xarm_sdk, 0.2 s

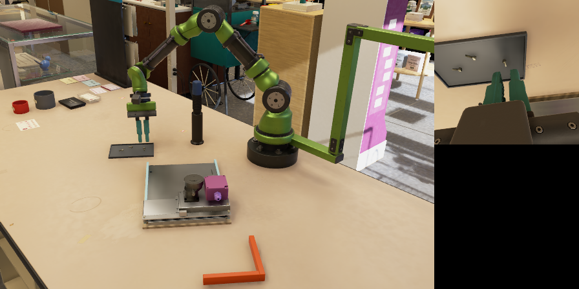R 304 -310 46, 17 30 -94, -87 50 0, 12. Camera 991 820 658, -60 -67 -44, -75 66 2
arm.set_servo_cartesian([304.4, -310.1, 45.9, 179.9, 20.5, -119.8])
arm.set_gripper_position(110)

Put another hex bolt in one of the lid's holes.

arm.set_servo_cartesian([304.4, -311.1, 53.1, 180.0, 29.3, -119.8])
arm.set_gripper_position(454)
